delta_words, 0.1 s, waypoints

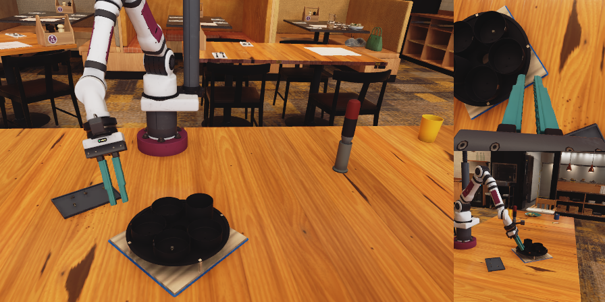R -214 429 625, 28 86 -43, -95 19 -24, 13. Camera 519, 2 44 90, 100 -4 0

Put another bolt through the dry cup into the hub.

R left 23 away 24 tipnear 6 ccw 3 tipright 2
